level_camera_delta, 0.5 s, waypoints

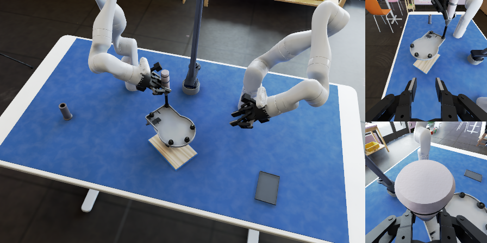R -62 982 900, 74 63 21, 27 0 -96, 35. L 230 959 714, -69 70 17, 24 0 97, 39. Camera 1309, 1 81 59, 100 -2 0

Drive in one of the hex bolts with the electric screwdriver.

R500505500500500500465 L500500500
